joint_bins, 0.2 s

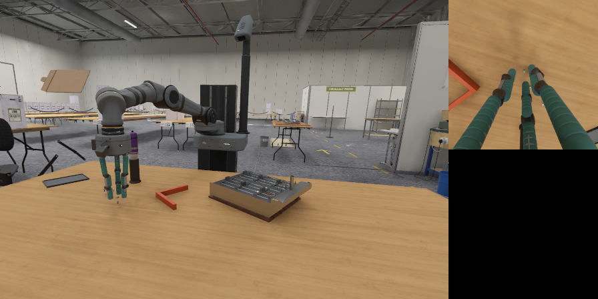R joints 2 16 66 40 -26 88 76, 701 -167 799, 0 0 -100, 86 -51 0, 31. Torso joints 659. Base. Camera 1297 303 1086, -97 -18 -19, -19 98 2

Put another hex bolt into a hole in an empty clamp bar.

126 132 128 132 132 122 128 32 128 128 128 128
